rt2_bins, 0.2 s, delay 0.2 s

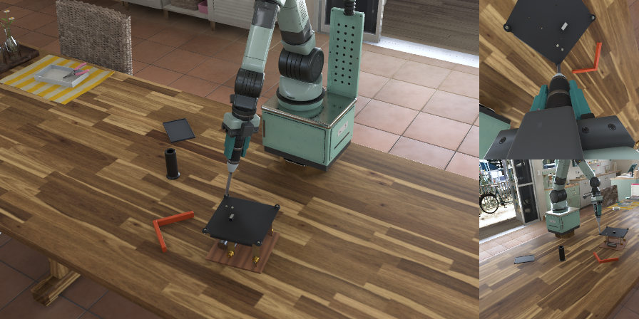R 402 -27 266, 19 -14 -97, 86 -46 23, 37. Camera 1577 808 1263, -67 -47 -58, -55 83 -4

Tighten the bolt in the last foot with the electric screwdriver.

0 133 124 130 134 136 128 183
